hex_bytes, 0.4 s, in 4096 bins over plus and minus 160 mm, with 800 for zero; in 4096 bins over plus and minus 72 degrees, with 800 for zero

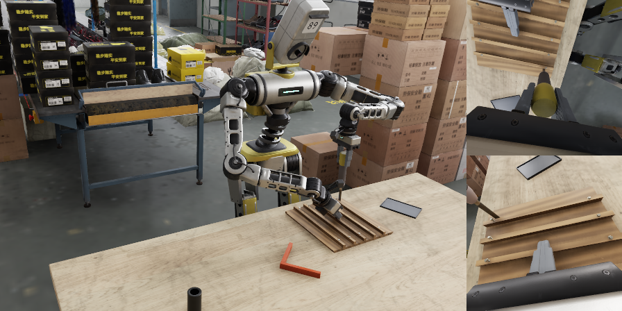R 445 860 1470, 61 71 34, 49 0 -87, 0. L 477 700 1618, 3 100 0, -45 1 89, 36. Base. Camera 897, 2 39 92, 100 -5 0

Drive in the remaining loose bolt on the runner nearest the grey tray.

800800800800800800FFC8007FE7F3800800800FFA800800800
